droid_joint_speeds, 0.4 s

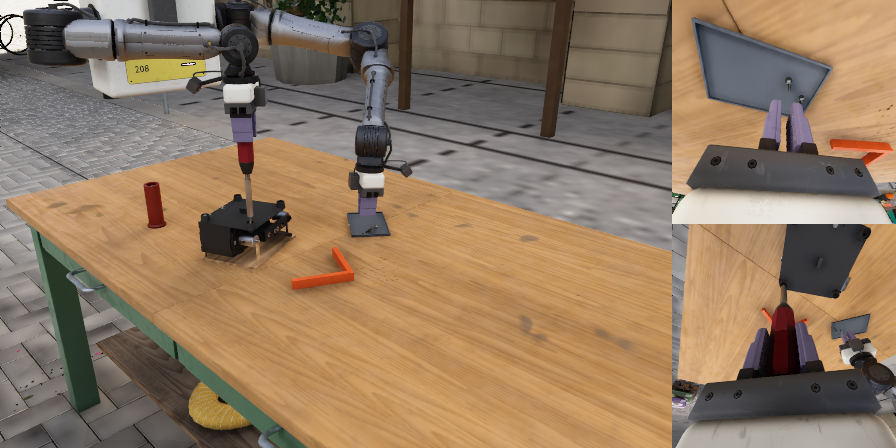R joints 94 17 -96 86 95 -86 16, 552 -18 1063, -1 0 -100, -79 61 1, 30. L joints 81 44 -117 84 90 -55 -73, 536 304 816, -3 -5 -100, 91 -41 0, 11. Torso joints 374. Base. Camera 1633 -539 1363, -76 52 -39, 57 82 -2

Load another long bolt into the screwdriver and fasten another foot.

[-0.02, 0.00, -0.01, 0.01, -0.02, 0.01, 0.01, 1.00, 0.00, 0.00, 0.00, 0.00, 0.00, 0.00, 0.00, 0.88, 0.000, 0.000, 0.000, 0.000]
